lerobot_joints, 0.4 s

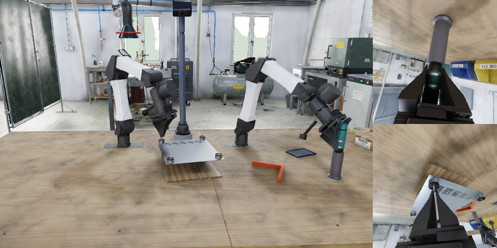R joints 46 -9 113 55 89 -2, 253 -100 118, 23 27 -93, -75 66 0, 6. L joints -38 10 107 12 83 -5, 446 576 122, 68 38 -62, -49 87 0, 33. Camera 1451 -45 502, -96 4 -27, 4 100 0
{"right_j1.pos": 45.7, "right_j2.pos": -8.7, "right_j3.pos": 113.3, "right_j4.pos": 54.5, "right_j5.pos": 88.8, "right_j6.pos": -2.4, "right_grip.pos": 8, "left_j1.pos": -37.5, "left_j2.pos": 10.0, "left_j3.pos": 106.6, "left_j4.pos": 12.2, "left_j5.pos": 83.3, "left_j6.pos": -5.0, "left_grip.pos": 44}

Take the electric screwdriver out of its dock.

{"right_j1.pos": 45.7, "right_j2.pos": -8.7, "right_j3.pos": 114.4, "right_j4.pos": 53.4, "right_j5.pos": 88.9, "right_j6.pos": -2.7, "right_grip.pos": 0, "left_j1.pos": -37.5, "left_j2.pos": 10.0, "left_j3.pos": 106.6, "left_j4.pos": 12.2, "left_j5.pos": 83.3, "left_j6.pos": -5.0, "left_grip.pos": 31}
